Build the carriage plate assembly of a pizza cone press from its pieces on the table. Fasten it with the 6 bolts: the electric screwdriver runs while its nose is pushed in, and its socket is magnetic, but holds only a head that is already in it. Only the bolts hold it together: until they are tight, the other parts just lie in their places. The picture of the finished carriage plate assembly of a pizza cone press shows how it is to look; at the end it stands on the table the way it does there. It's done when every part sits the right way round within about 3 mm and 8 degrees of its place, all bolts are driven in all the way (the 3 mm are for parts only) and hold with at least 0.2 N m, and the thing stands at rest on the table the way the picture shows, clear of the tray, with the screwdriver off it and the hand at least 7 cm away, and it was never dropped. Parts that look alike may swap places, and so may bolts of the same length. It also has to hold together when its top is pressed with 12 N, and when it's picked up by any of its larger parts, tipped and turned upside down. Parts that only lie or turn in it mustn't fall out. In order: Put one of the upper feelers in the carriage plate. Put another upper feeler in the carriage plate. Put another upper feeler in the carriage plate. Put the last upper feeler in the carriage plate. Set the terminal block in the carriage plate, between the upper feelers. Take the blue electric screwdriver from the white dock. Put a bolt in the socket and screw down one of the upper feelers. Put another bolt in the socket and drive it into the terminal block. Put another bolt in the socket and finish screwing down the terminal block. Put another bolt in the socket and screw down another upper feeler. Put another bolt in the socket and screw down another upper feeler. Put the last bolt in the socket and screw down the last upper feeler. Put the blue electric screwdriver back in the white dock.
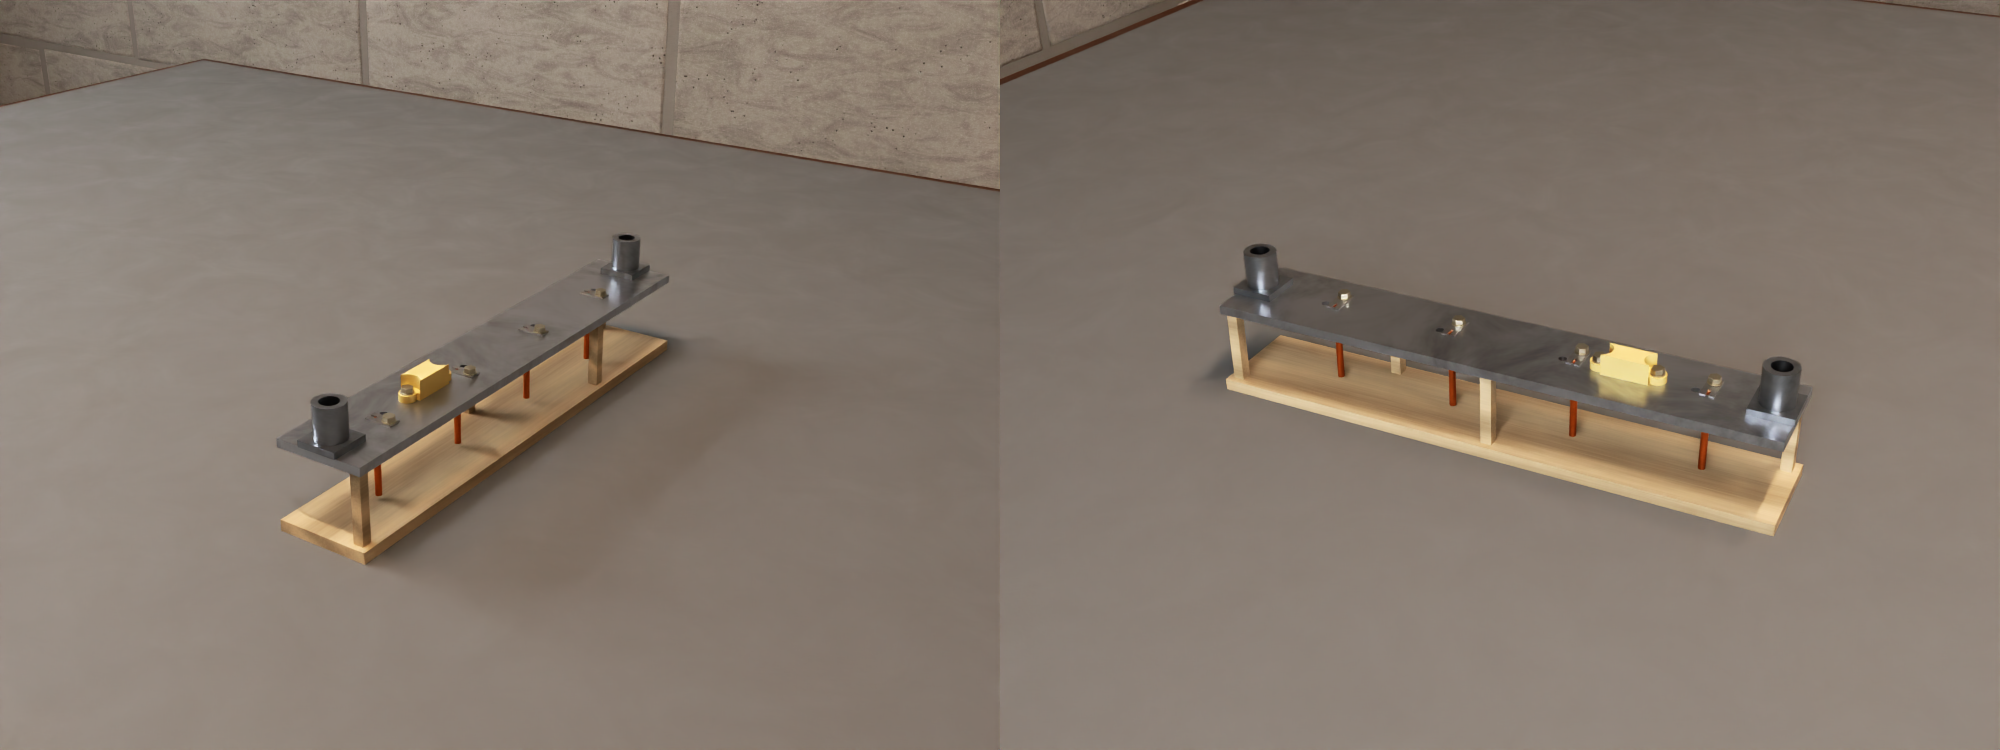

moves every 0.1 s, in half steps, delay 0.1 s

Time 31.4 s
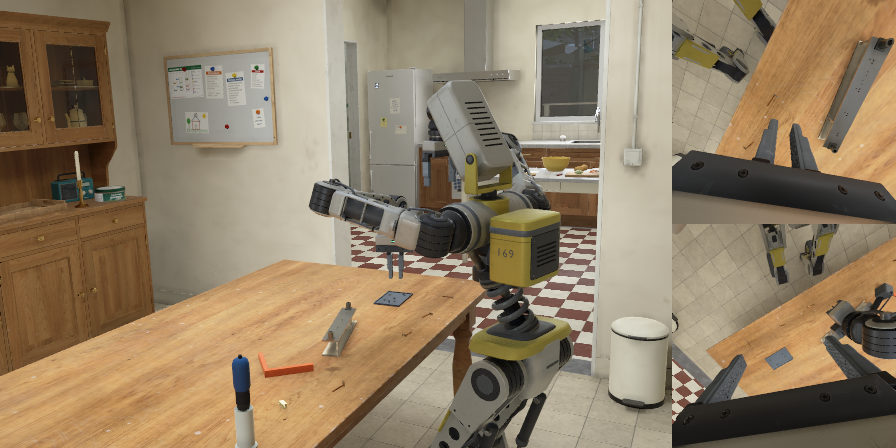C511 R579566737500600500427500432110e636545767 L542636716501600500403501524018e493565665

L528602511500534500500
L526598512501530498500
L524590511503524499500
L517574506502516501500
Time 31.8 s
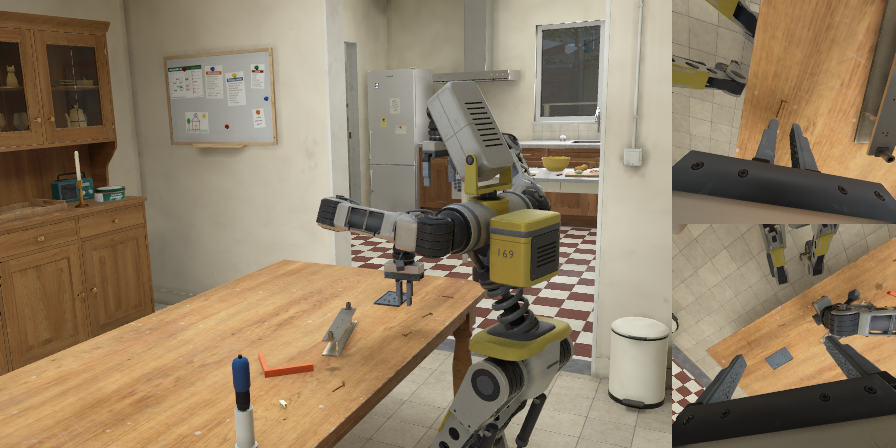C511 R579566737500600500427500432110e636545767 L549658719501600499412501548018e498577674

L508558503500508500500
L502540501500504500500
L500524500
L500510500
